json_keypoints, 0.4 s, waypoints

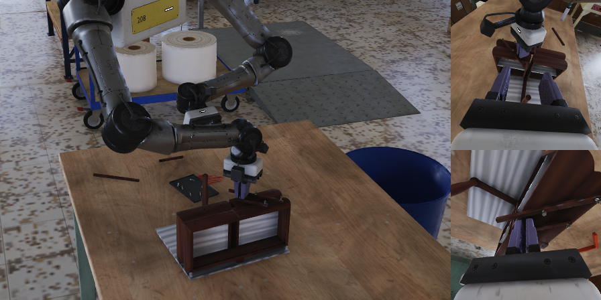R 457 -98 182, -1 0 -100, 98 18 0, 6. L 312 -29 273, 83 -43 -36, -46 -89 0, 54. Base. Camera 1321 -1507 1174, -49 74 -46, 83 56 2
{"right": {"points": [457.2, -98.2, 302.2, 443.7, -100.0, 182.2, 469.4, -95.4, 182.1]}, "left": {"points": [212.5, 22.2, 315.8, 294.9, -62.1, 272.5, 329.1, 3.7, 272.9]}, "base": [0.0, 0.0, 0.000]}

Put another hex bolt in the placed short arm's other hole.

{"right": {"points": [462.0, -98.4, 301.1, 452.4, -95.1, 181.1, 471.5, -101.2, 181.1]}, "left": {"points": [212.6, 21.6, 315.4, 295.0, -62.7, 272.1, 329.1, 3.1, 272.5]}}
